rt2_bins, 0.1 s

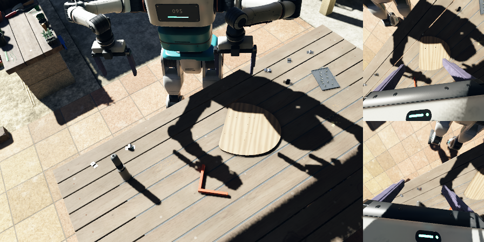R 468 -214 363, 0 0 -100, -8 100 0, 128. L 428 284 364, 0 0 -100, -8 100 0, 128. Base. Camera 1321 329 1287, -55 -20 -81, -17 98 -12

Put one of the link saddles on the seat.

0 130 133 128 128 128 131 0 125 132 128 128 127 131 0 135 128 139
